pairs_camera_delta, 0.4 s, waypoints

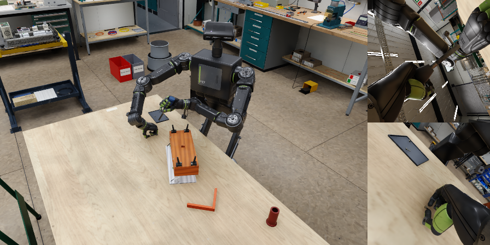R -210 92 1824, 1 81 58, 75 -39 54, 2, tips 18 35 106, 18 59 108, 7 44 74, -10 40 66, -22 39 59. L -121 -70 1634, -46 43 -77, 83 53 -20, 0, tips 16 -43 124, 17 -52 123, 6 -42 78, -10 -38 74, -23 -36 72. Base. Camera 1103, 2 -83 -56

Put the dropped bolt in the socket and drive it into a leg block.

R: position x=+0 y=+2 z=+1 grip=+1 thumb thumb_x=+0 thumb_y=+0 thumb_z=+0 index index_x=+0 index_y=+0 index_z=+0 middle middle_x=+0 middle_y=+0 middle_z=+0 ring ring_x=+0 ring_y=+0 ring_z=+0 little little_x=+0 little_y=+0 little_z=-1 | L: position x=+0 y=+0 z=+0 rotation rx=+0.3 ry=+0.1 rz=-0.1 thumb thumb_x=+2 thumb_y=-14 thumb_z=-6 index index_x=+2 index_y=+12 index_z=-5 middle middle_x=+0 middle_y=-1 middle_z=-4 ring ring_x=+0 ring_y=-2 ring_z=-9 little little_x=+2 little_y=-2 little_z=-12 | base forward=+0 left=+0 turn_left=+0.0
